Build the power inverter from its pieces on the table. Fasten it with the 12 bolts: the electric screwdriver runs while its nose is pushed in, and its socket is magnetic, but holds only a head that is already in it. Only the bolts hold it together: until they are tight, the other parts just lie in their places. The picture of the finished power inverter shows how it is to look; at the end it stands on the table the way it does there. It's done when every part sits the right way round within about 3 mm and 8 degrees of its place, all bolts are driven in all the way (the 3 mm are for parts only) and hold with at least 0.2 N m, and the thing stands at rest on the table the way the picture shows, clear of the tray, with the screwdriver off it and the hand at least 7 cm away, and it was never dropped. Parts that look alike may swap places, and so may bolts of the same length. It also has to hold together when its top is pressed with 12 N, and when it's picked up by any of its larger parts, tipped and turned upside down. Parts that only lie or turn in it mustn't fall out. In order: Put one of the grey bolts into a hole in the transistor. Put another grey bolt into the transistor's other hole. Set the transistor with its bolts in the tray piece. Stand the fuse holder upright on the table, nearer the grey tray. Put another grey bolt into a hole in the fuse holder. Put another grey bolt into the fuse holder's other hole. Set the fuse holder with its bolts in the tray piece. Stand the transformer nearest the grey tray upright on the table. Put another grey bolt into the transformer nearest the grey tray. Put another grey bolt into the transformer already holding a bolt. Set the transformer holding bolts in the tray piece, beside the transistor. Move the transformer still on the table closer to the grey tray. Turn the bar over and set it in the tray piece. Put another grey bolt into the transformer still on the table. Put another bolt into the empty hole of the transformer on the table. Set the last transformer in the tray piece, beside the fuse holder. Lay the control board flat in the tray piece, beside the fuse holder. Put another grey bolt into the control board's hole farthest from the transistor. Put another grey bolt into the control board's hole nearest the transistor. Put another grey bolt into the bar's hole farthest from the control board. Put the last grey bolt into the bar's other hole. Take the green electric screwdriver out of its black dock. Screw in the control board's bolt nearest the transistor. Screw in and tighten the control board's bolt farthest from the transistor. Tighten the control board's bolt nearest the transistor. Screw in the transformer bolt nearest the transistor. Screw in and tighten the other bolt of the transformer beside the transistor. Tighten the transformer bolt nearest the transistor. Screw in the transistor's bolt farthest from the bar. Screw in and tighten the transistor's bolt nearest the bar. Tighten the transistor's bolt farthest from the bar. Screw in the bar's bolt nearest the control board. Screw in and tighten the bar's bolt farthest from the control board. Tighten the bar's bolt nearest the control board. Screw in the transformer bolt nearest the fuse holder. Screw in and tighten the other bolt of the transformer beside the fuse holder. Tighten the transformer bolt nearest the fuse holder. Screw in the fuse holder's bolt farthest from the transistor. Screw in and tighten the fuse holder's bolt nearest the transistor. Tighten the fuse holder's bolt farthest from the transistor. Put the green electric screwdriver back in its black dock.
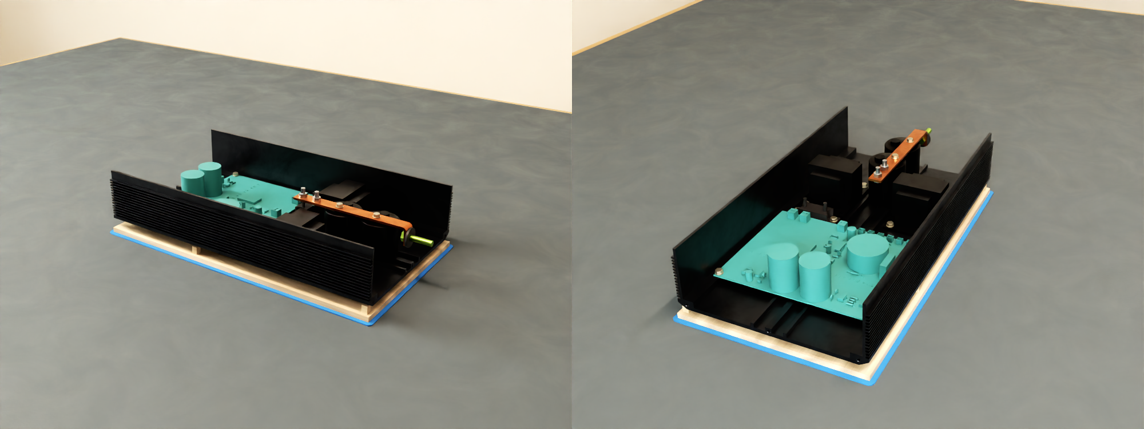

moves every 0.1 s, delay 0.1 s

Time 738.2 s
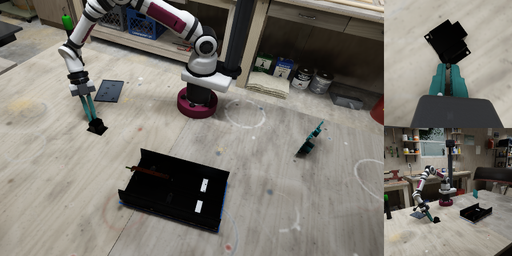C546 R420665412527588460414504450006

R499502500
R498502500
hold
hold
R500500501
R500500502
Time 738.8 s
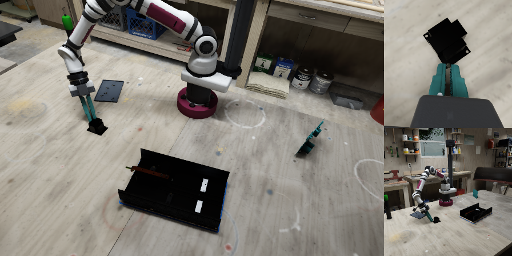C546 R419666412527588461414504450006

R501500502501500501500
R500500501504500503500
R500500500507500504500
R500500499508500504500
R500500499507500504500
